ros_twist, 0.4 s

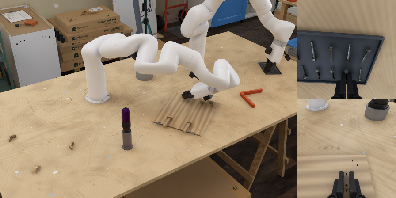R 345 47 44, -71 -43 -55, -52 86 0, 9. L 337 657 31, -12 -23 -97, 89 -45 0, 2. Camera 1516 -924 983, -71 45 -54, 53 85 0

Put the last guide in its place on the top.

right_twist: {linear: {x: 0.008, y: 0.003, z: -0.016}, angular: {x: 0.00, y: 0.00, z: 0.00}}
right_gripper: {position: 0.000}
left_twist: {linear: {x: 0.000, y: 0.000, z: 0.000}, angular: {x: 0.00, y: 0.00, z: 0.00}}
left_gripper: {position: 0.000}
